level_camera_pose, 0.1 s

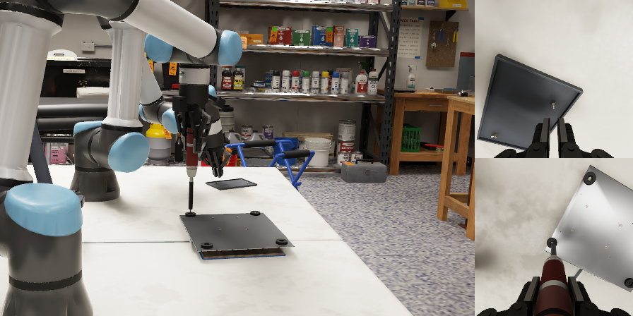R -104 263 1507, 0 100 0, 66 0 -75, 32. L -50 434 1973, 17 94 29, -86 0 51, 8. Camera 485, 1 19 98, 100 -4 0
R474566627500600500566500425032 L487609743517594529414500551008

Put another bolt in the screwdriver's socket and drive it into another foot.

R474566627500600500566500425022 L487609743517594530414500551009
